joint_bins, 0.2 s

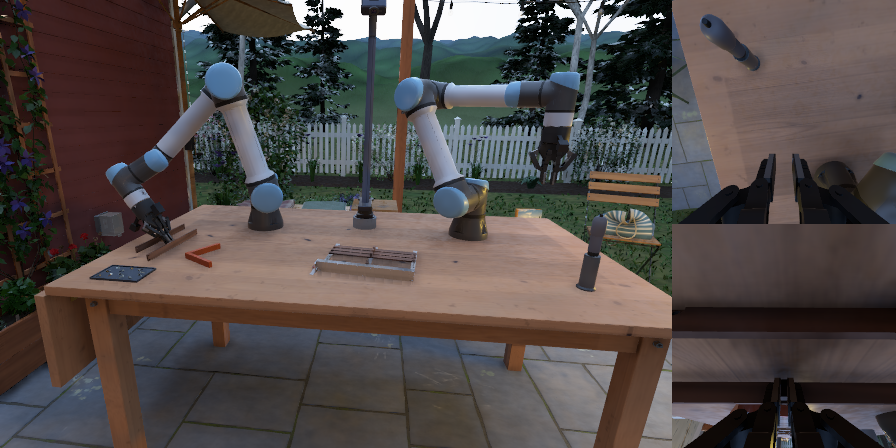R joints -69 18 118 103 76 -159, 370 -687 35, 4 58 -82, -100 7 0, 7. L joints -54 -28 119 91 90 -61, 338 573 290, -1 0 -100, -13 -99 0, 18. Camera 1563 51 470, -95 -11 -28, -11 99 1

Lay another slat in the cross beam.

130 118 128 120 129 128 0 128 128 128 128 128 128 53
